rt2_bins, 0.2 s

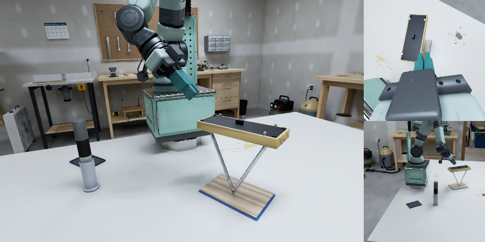R 353 -76 286, 48 50 -72, 72 -69 0, 6. Camera 816 -258 370, -91 30 -30, 33 94 -4

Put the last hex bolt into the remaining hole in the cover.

0 129 153 108 134 123 144 255
